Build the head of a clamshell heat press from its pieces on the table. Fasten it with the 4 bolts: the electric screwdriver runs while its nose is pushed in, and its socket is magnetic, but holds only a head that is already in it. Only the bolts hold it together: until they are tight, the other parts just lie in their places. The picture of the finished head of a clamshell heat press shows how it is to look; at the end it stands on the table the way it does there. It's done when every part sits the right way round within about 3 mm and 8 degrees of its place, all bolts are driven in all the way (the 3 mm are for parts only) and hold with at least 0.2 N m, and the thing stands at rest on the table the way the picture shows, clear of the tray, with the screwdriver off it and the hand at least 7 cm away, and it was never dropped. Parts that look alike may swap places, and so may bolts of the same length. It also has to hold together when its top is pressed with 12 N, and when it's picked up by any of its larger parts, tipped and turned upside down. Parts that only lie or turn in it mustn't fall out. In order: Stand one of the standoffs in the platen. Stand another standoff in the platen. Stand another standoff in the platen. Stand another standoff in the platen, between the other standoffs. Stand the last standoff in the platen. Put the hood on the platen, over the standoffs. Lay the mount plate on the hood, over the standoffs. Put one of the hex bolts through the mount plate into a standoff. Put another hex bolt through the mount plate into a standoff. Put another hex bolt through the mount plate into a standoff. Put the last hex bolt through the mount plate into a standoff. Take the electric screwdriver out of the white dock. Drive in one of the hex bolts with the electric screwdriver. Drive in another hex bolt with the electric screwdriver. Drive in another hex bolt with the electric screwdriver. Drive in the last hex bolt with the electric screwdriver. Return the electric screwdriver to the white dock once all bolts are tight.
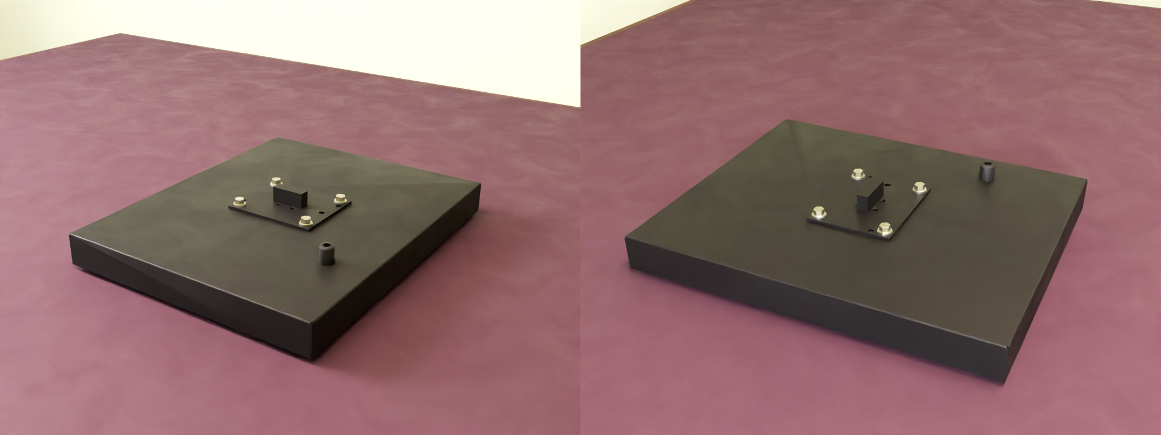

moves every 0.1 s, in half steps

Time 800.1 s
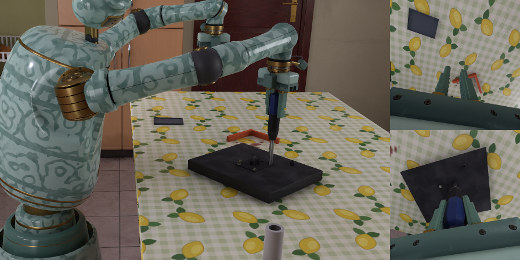C519 R562613621500600500568500427031e508569574 L520604737500600500598500517020e451565753

hold
hold
hold
hold
hold
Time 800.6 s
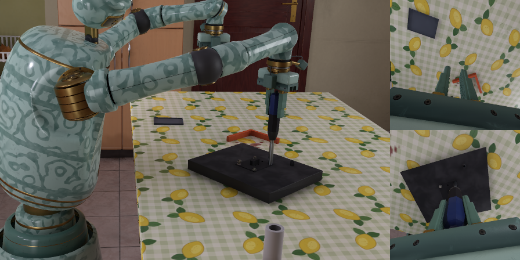C519 R562613621500600500568500427031e508569574 L520604737500600500598500517020e451565753

hold
hold
R500500500
R500492500
R500484500
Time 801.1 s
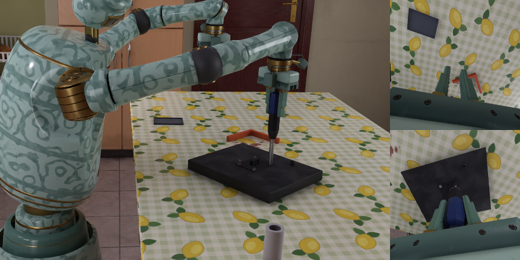C519 R562612621500600500568500427031e508568574 L520604737500600500598500517020e451565753

R497474499
R487458497
R476454496
R452468493e497486454
R425484488
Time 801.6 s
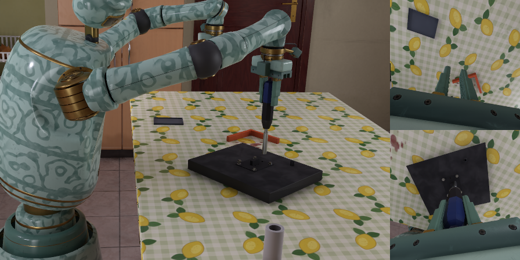C519 R555604620501600500568499427031e507564570 L520604737500600500598500517020e451565753

R417494485
R422496487
R437500491
R452506493
R469512495
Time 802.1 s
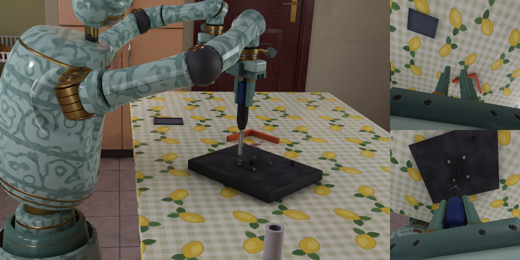C519 R538605618501600500568499427031e506565554 L520604737500600500598500517020e451565753

R487512497
R496508500
hold
hold
hold
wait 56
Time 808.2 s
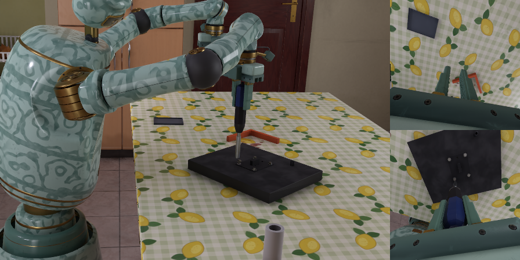C519 R537607617500600500568500427031e506566553 L520604737500600500598500517020e451565753

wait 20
R501498502
R504500504
R505502506
R505502506
R505502506
